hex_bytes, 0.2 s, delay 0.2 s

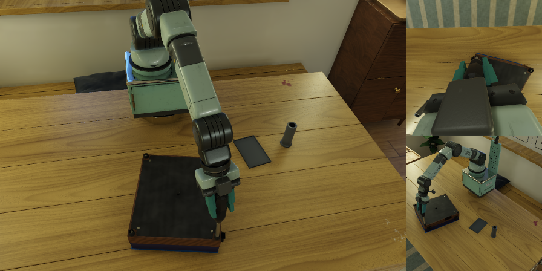R 78 714 419, 16 94 -29, -93 4 -37, 38. Camera 973, 3 73 68, 100 -5 0

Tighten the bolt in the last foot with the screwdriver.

7FC805800800800800FFF
